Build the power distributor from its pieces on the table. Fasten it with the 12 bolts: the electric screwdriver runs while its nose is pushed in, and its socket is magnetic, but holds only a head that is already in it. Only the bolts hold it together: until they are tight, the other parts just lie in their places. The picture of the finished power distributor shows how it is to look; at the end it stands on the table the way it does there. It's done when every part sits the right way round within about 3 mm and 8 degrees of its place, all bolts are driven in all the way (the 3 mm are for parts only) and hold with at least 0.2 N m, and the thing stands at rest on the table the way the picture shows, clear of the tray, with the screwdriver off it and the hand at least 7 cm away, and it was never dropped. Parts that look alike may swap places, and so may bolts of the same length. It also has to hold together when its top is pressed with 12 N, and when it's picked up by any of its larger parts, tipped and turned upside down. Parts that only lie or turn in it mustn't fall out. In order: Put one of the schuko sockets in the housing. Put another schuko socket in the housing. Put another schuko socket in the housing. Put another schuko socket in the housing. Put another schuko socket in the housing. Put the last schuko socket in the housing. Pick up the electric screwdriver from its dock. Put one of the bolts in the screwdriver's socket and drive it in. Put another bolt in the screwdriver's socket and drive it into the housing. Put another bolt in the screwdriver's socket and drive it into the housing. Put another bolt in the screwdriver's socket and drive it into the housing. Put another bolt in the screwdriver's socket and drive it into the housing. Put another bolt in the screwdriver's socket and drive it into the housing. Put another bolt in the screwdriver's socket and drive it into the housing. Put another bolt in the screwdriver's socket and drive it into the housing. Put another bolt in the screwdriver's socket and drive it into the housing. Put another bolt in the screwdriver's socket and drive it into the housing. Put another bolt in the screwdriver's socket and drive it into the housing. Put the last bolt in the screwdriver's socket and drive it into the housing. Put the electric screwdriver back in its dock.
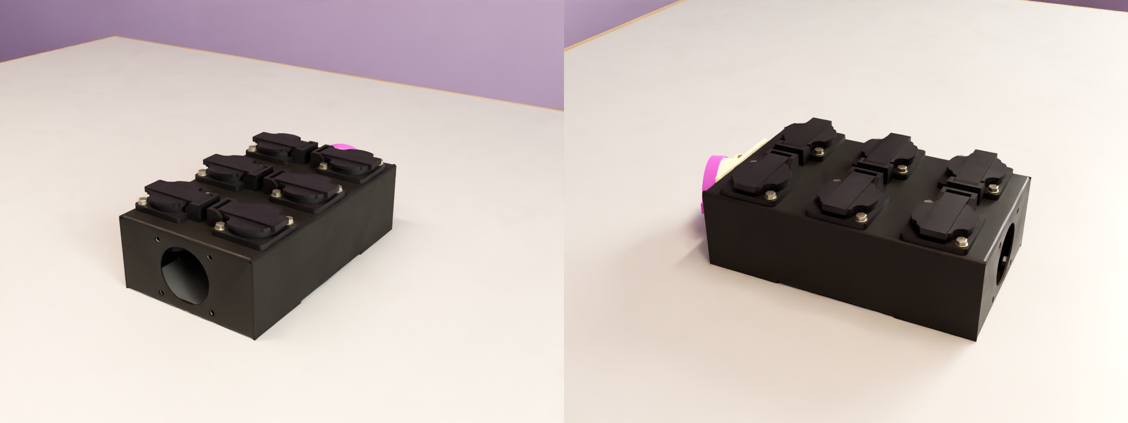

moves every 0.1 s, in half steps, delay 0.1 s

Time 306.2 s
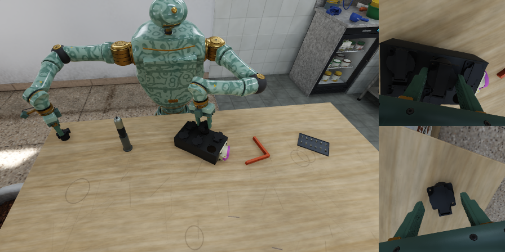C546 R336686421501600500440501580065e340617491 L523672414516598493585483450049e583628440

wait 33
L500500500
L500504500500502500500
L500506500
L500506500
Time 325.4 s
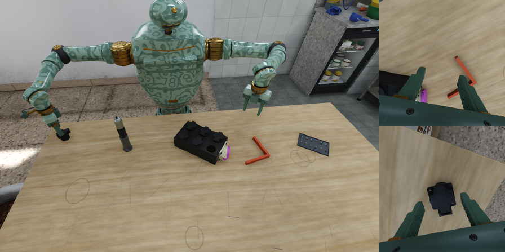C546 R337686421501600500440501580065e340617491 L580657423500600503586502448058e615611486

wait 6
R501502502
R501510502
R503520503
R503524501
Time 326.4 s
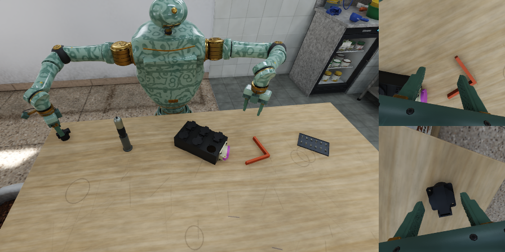C546 R337688421501600500440501580065e340617491 L580657423500600503586502448058e615611486

R501524502
R501518502
R500512500 L501498502
hold
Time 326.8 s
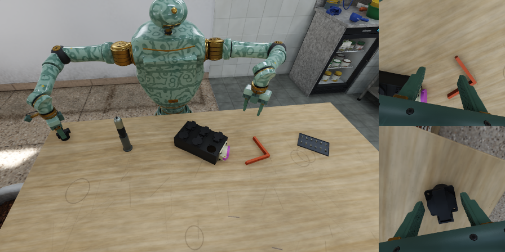C546 R337692421501600500440501580065e340617490 L580657423500600503586502448058e615611486

hold
R501498502500500500460
R501498502500500500460
R500500500500500500460
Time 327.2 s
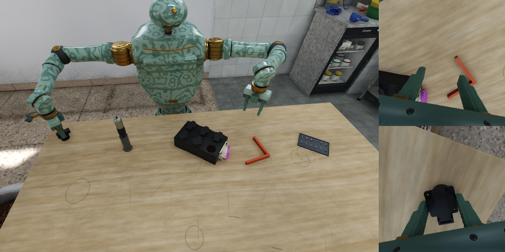C546 R337693421501600500440501580049e340617490 L580657423500600503586502448058e615610486

R500500500500500500490
R500500500500500500490
R500500500500500500490
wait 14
R500498500
R498484501
R499462503
R499440503
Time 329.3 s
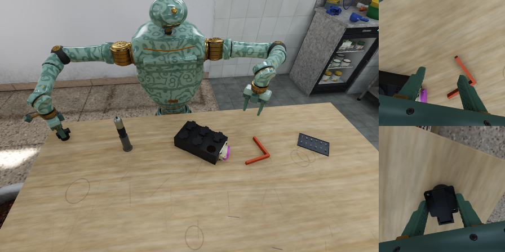C546 R337689421501600500440501580049e340617491 L580657423500600503586502448058e615611486

R501428502
R500436500
R500454500
R500474500
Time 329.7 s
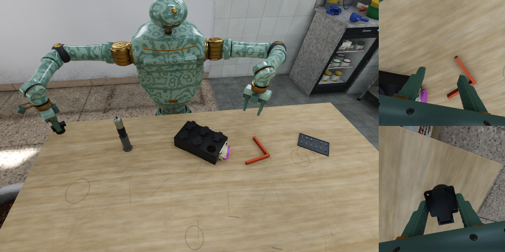C546 R337677421501600500440501580049e340615493 L580657423500600503586502448058e615610486

hold
hold
hold
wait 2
B500502500
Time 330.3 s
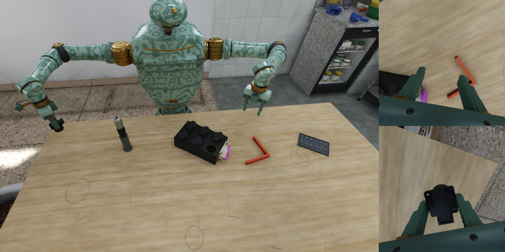C546 R337675421501600500440501580049e340615493 L580657423500600503586502448058e615611486

B500511500
B500524500
B500536499
B500546499
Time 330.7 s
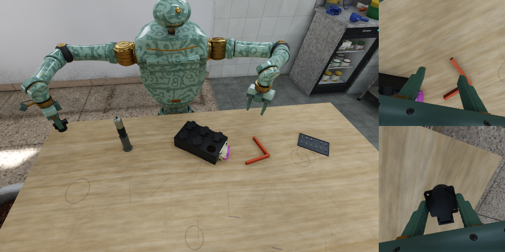C546 R346675422501600500440501580049e350615494 L589657424500600503586501448058e624610487

B500552499
B500555499
B499554499
B499549499
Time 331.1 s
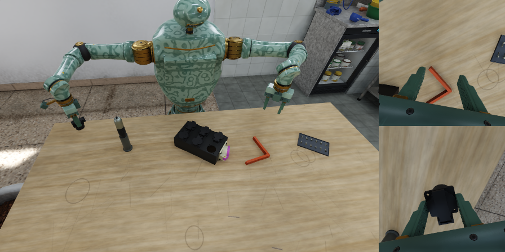C546 R368675425501600500440500580049e372615497 L611657426500600503585502448058e646610489

B500540499
B500529500
B500516500
hold
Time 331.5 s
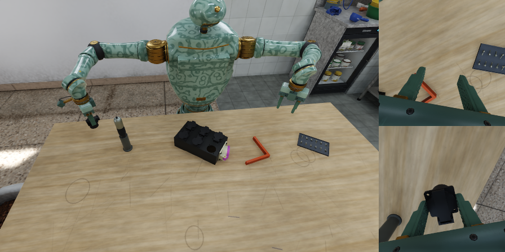C546 R381675427501600500440500580049e384615498 L624657427500600503585502448058e659611490

hold
hold
hold
hold
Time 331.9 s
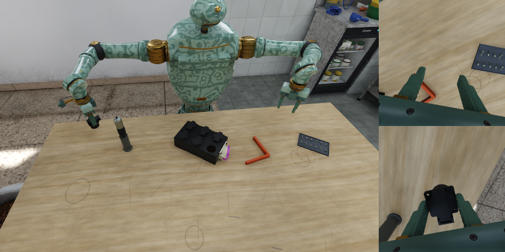C546 R381675427501600500440501580049e385615498 L624657427500600503585502448058e659611490

hold
hold
hold
hold
hold
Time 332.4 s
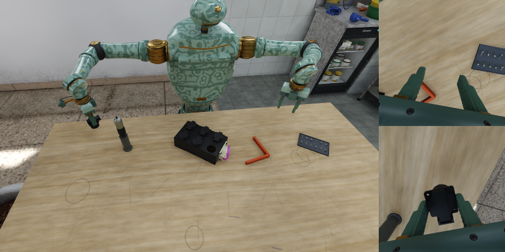C546 R381675427501600500440501580049e385615498 L623657427500600503585502448058e659611490

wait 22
R500496500
R501478502
R501458502
R503434501
R506418500
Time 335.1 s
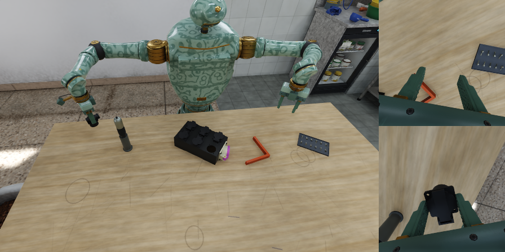C546 R381669427501600500440501580049e385614499 L623657427500600503585502448058e659611490

R512410497
R520408496500498500500
R531412492
R542418488499496498500
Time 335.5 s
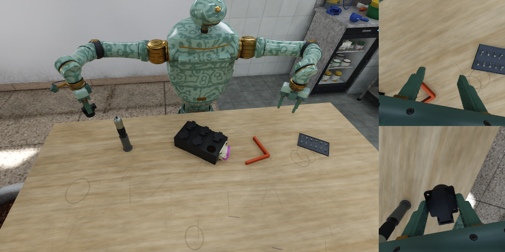C546 R384650426501600499440501580049e385612495 L623657427500600503585501448058e659610490

R556426484
R570436481499494496500
R586452477499492496500
R596468475499492496500
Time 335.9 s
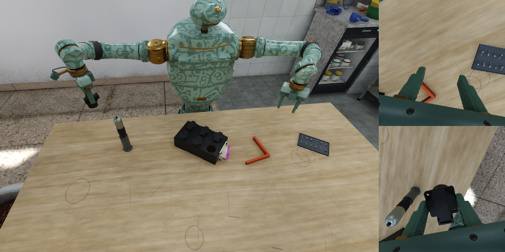C546 R396635422503600498437503577049e385611486 L623657427500600503585501448058e659610490

R602484475499492496500
R604496474499492496500
R604504474499492496500e517502440
R605508472497492497500e520494441 Le500500500
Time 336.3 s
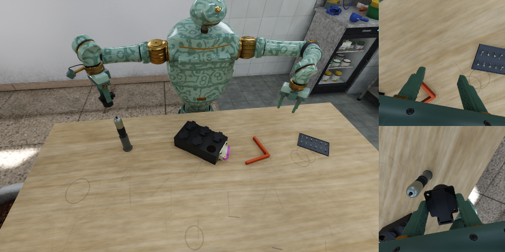C546 R418633417504600498433505574049e388613472 L623657427500600503585501448058e659610490

R606510473496492495500e523492439
R605512472496492495500
R604512470496492495500
R603512472498492494500e540504426
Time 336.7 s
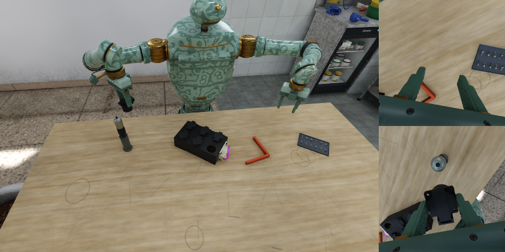C546 R440635411506600496428508569049e395613457 L623657427500600503585502448058e659610490

R603512472496492495500 Le500500500
R604512470497492497500
R605512472497492497500
R606516473496492495500
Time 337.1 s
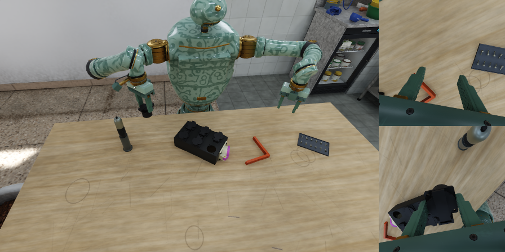C546 R465638404509599494424511564049e406613442 L623657427500600503585501448058e659610490

R605514472496492495500
R605514472497492497500
R606514473497492497500
R607512473496492495500
